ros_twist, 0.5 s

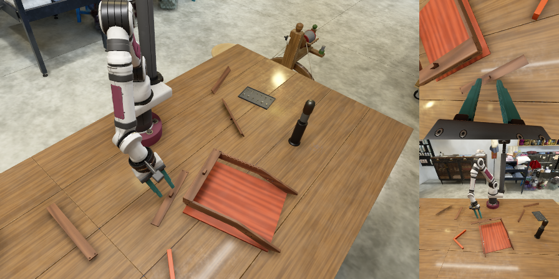R 285 -136 52, 24 27 -93, -22 -92 -32, 34. Camera 682 -484 829, -41 56 -72, 75 65 8

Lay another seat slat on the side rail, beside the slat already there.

twist: {linear: {x: 0.018, y: 0.029, z: -0.006}, angular: {x: -0.58, y: 0.26, z: 1.01}}
gripper: {position: 0.034}
